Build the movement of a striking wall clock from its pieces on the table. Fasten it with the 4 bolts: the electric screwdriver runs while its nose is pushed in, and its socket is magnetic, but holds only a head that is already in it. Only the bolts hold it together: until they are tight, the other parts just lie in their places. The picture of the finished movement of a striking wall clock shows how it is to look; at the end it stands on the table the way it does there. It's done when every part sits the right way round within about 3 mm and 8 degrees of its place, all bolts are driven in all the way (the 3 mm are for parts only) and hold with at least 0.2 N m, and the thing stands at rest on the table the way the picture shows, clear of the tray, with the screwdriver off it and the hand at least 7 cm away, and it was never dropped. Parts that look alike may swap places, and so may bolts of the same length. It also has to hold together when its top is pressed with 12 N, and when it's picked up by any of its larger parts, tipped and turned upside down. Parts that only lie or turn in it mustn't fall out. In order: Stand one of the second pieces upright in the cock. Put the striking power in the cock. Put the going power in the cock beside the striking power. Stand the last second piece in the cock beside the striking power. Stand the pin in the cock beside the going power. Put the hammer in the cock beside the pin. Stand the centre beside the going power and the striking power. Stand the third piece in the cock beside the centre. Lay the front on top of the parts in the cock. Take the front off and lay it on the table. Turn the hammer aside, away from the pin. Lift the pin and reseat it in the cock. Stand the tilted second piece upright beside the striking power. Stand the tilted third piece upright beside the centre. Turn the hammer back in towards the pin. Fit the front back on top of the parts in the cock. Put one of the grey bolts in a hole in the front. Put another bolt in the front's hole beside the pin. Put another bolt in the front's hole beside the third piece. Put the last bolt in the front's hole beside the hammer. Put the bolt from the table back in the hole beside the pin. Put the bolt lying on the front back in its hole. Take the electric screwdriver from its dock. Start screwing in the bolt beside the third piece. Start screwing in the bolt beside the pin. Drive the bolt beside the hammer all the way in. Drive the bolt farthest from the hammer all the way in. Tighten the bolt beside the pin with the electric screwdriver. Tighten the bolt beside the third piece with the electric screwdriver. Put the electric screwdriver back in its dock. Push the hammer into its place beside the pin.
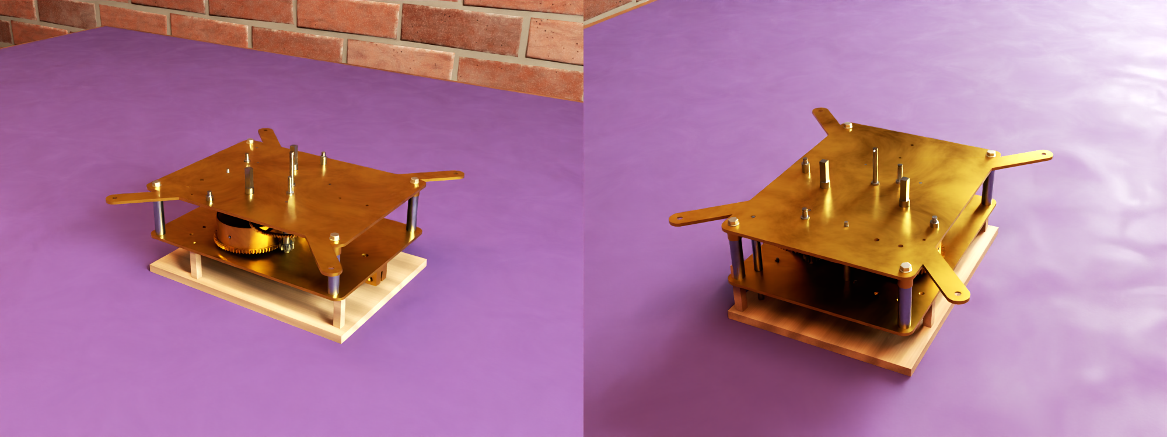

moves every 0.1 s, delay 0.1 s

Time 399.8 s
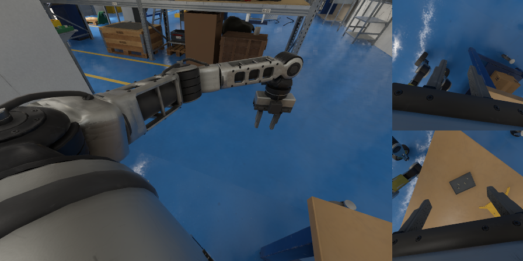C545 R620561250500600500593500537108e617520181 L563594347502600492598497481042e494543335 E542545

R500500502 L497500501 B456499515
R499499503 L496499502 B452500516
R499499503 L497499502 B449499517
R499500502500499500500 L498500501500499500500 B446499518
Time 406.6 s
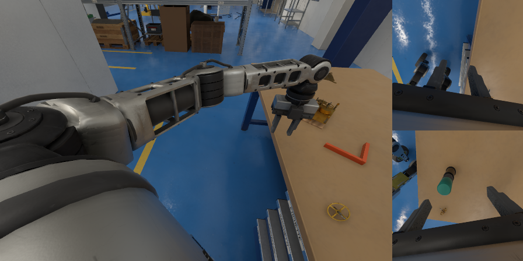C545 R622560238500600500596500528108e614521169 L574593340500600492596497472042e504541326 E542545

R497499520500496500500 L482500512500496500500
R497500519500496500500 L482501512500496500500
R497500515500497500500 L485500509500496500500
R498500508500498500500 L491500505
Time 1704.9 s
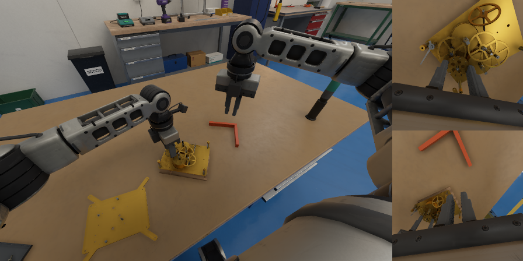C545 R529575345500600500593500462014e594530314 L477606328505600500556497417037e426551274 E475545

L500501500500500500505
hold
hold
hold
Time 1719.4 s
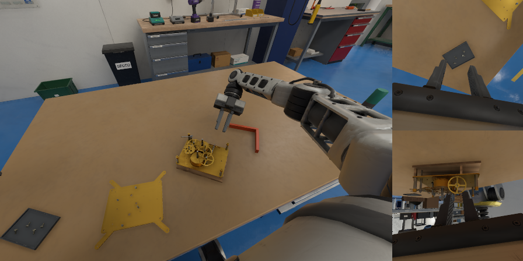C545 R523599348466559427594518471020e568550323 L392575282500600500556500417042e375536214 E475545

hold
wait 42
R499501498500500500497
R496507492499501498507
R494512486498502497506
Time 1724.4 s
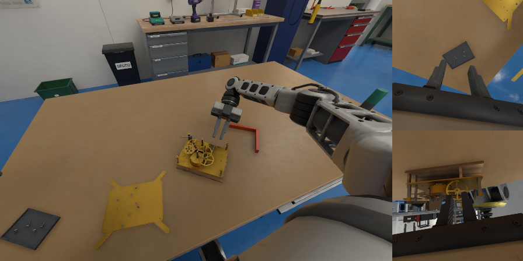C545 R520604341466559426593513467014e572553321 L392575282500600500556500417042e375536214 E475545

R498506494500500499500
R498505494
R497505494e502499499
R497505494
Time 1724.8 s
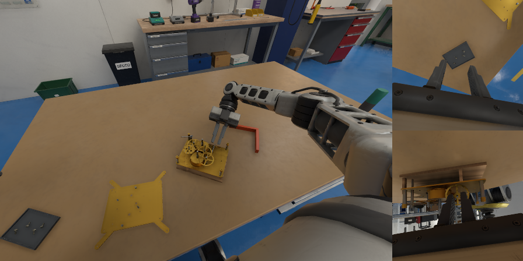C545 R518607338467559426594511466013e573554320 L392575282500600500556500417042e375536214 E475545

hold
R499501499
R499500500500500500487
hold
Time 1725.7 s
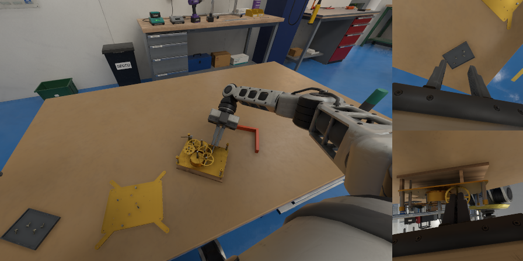C545 R517608337466559426593511466002e573554320 L392575282500600500556500417042e375536214 E475545

hold
hold
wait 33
R501499500
R501497501
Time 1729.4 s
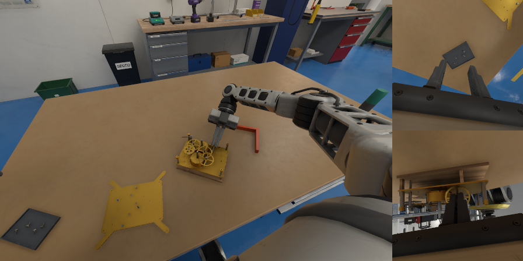C545 R517608337466559426593511466002e573554320 L392575282500600500556500417042e375536214 E475545

R502492501
R503488501
R503483502
R501476502
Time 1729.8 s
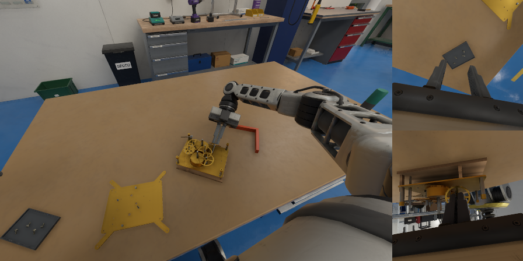C545 R518605337466559427593511466002e575553320 L392575282500600500556500417042e375536214 E475545

R499473501
R499473500
R499480499
R499491499
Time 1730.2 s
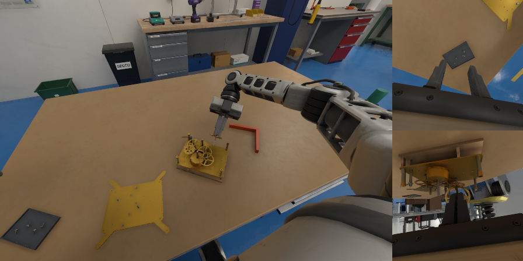C545 R518594337467559427593511466002e577549320 L392575282500600500556500417042e375536214 E475545

hold
hold
hold
hold
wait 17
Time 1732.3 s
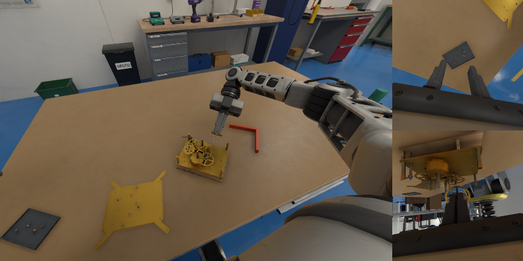C545 R518592337466559426593511466002e578548320 L392575282500600500556500417042e375536214 E475545

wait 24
R500500500501500500500
R499501498506500498500
R498502496512500495500
R498503495516500494500
R498503495517499493500e515487496
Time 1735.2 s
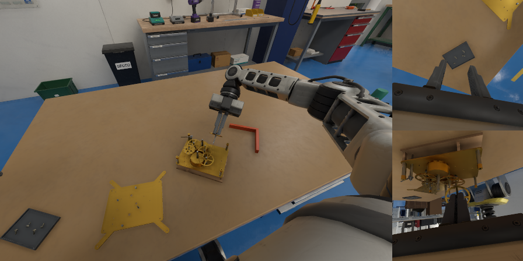C545 R518593336469567432594511467002e581547319 L392575282500600500556500417042e375536214 E475545

R499503495517499493500
R499502495517499493500
R498502495517499493500
R497502496517499493500
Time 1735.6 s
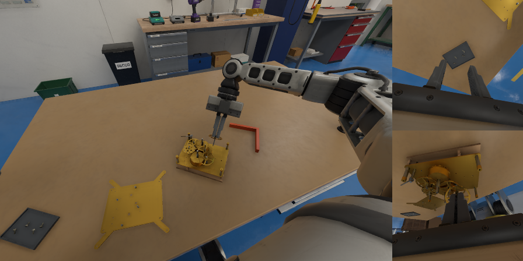C545 R517593334478585452595509471002e587541317 L392574282500600500556500417042e375535214 E475545

R497502496516499493500
R498502497516499493500
R499502497517499493500
R499501496517499493500
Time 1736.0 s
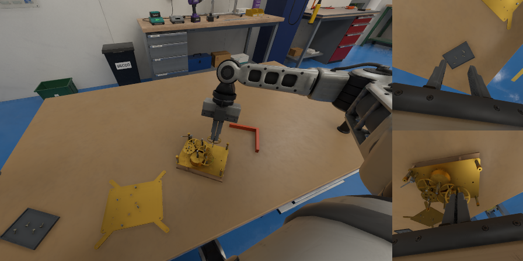C545 R516594332488596475597505475002e588539317 L392574282500600500556500417042e375535214 E475545

R499499496515499494500
R498499496513499494500
R499500498508499496500
hold
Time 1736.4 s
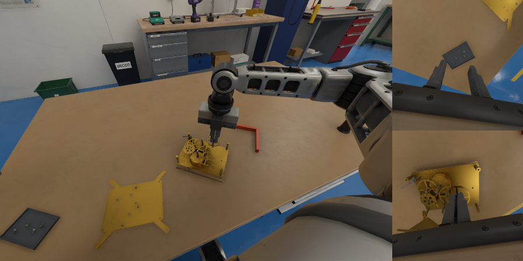C545 R515594331498600498597501477002e587538317 L392574282500600500556500417042e375535214 E475545

hold
hold
hold
hold
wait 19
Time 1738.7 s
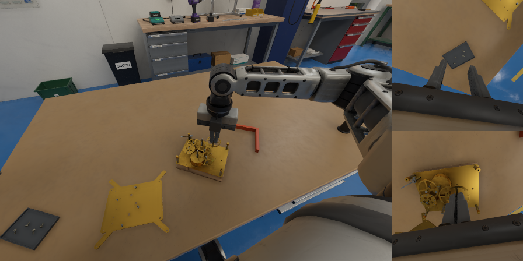C545 R515594331499600500597501477002e587537318 L392574282500600500556500417042e375535214 E475545

hold
hold
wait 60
R500500500500503500500
R500501500500507500500
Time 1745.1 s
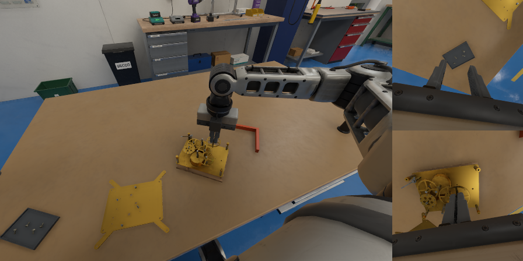C545 R515594331499600500597501477002e587537318 L392574282500600500556500417042e375535214 E475545

R500505500501508500500
R500512501501505500500
R500516500500502500500
R500518499
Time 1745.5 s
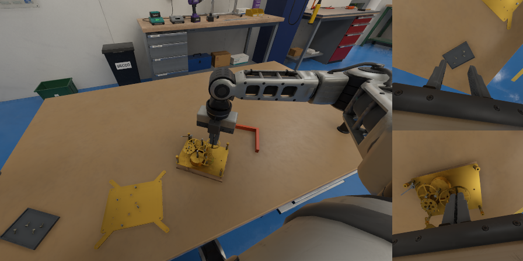C545 R515598331499600501595501468002e587539318 L392574282500600500556500417042e375535214 E475545

R500515499
R500509499
R500505500
R501503500
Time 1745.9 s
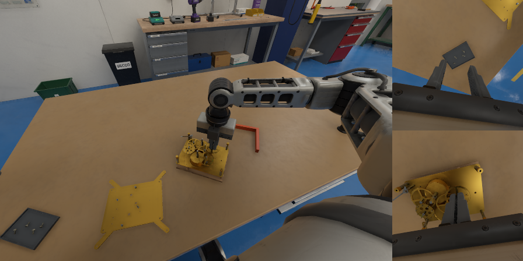C545 R515603330499600500595501468002e586541317 L392574282500600500556500417042e375535214 E475545

R501503499
R500503499
R500502500
L500500500
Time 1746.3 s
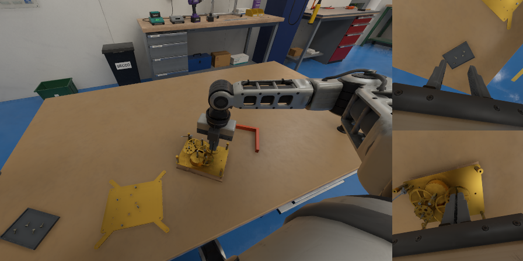C545 R515604330499600501595501468002e587541317 L392574282500600500556500417042e375536214 E475545

hold
R500503500
hold
hold
R500502500
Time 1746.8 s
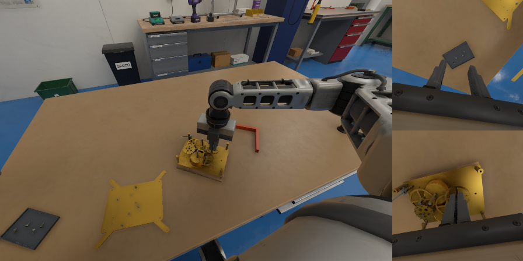C545 R515604330499600501595501468002e587541317 L392574282500600500556500417042e375535214 E475545

R500501500
R500499500
R499499501498500503500
R499499502497500505500
R500501501498500504500
R500502500
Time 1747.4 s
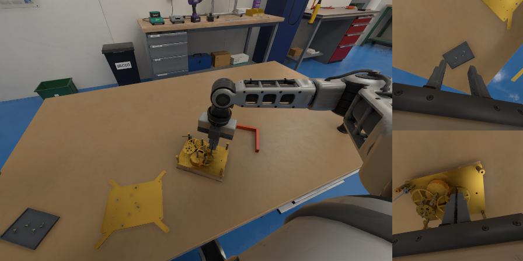C545 R515604331495600498595504468002e588541316 L392574282500600500556500417042e375535214 E475545

R500502500
R500502501
hold
R500501500
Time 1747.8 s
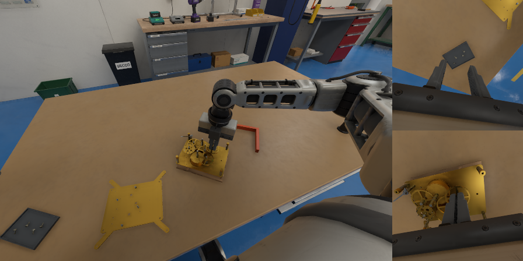C545 R515604331494600498595505468002e588542316 L392574282500600500556500417042e375535214 E475545

hold
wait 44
R500501500501500499500
R499500500502500498500
R499500500502500497500
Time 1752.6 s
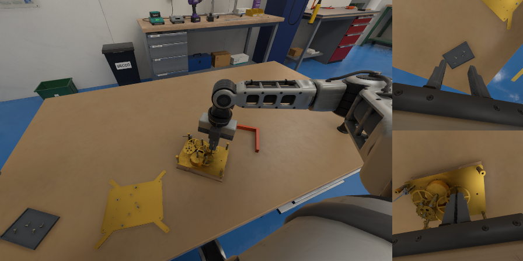C545 R515604331494600498595505468002e588542316 L392574282500600500556500417042e375535214 E475545

R499500500501500496500e493497504
R499500501501500497500
hold
hold
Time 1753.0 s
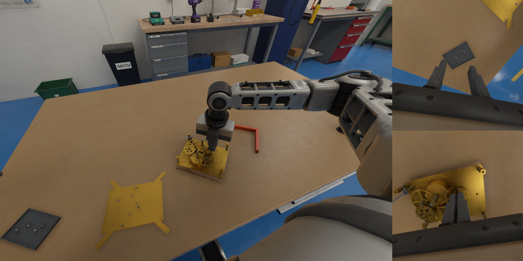C545 R515606331500600500595500468002e585542318 L392576282500600500556500417042e375536214 E475545

hold
hold
hold
hold
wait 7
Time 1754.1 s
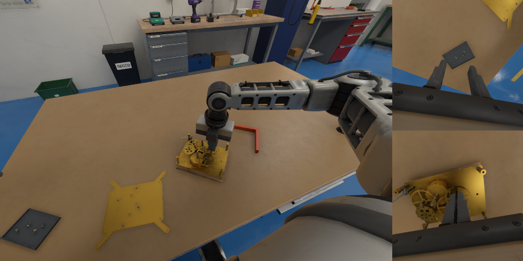C545 R515605331500600500595500468002e585542318 L392576282500600500556500417042e375536214 E475545

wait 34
R500501499501500500500
R500501499502500500500
R500501499502500499500
hold
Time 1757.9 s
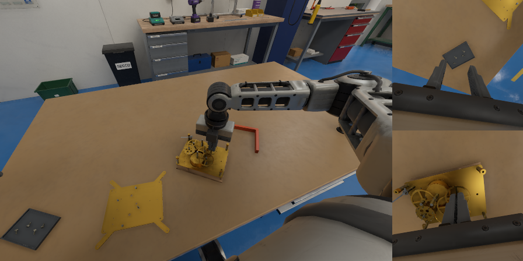C545 R515605331500600502595501468002e586542318 L392576282500600500556500417042e375536214 E475545

hold
hold
hold
hold
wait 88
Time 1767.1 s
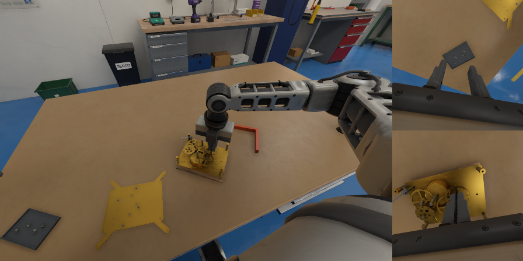C545 R515605331501600503595500468002e585542318 L392576282500600500556500417042e375536214 E475545

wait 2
R500501500500499500500
R500501500500496500500
R500501500500493500500
R500501500500493500500
R500501500500494500500
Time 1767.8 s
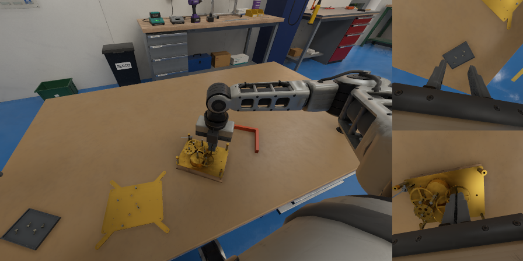C545 R515605331500600503597500474002e585542318 L392576282500600500556500417042e375536214 E475545

hold
hold
hold
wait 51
R500501500500500499500
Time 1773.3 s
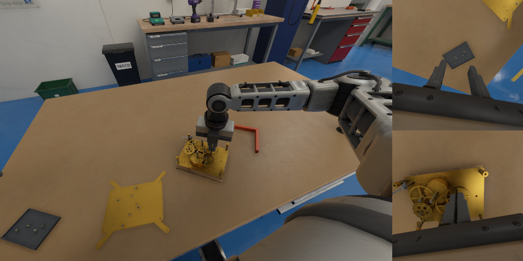C545 R515605331500600503598500478002e585542318 L392576282500600500556500417042e375536214 E475545

hold
hold
hold
hold
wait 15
